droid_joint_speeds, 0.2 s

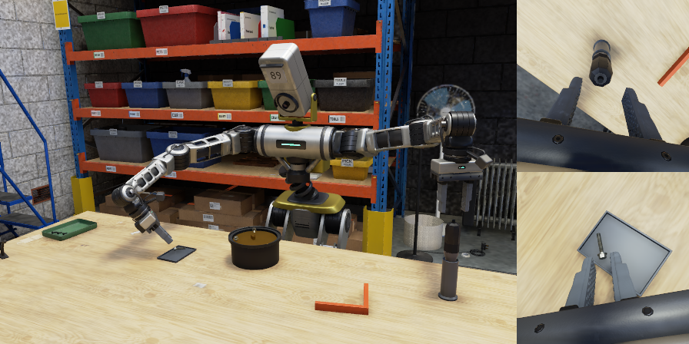R joints 84 34 -105 36 -51 101 -135, 499 -295 52, -42 43 -80, 71 71 1, 19. L joints 118 60 -110 45 -84 103 13, 461 573 250, 0 0 -100, 50 -86 0, 50. Torso joints 330. Base. Camera 1634 596 602, -88 -42 -23, -43 90 -3

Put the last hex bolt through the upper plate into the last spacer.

[-0.05, -0.06, 0.01, -0.18, 0.02, 0.09, -0.08, 0.82, 0.00, 0.00, 0.00, 0.00, 0.00, 0.00, 0.00, 0.55, 0.000, 0.000, 0.000, 0.00]
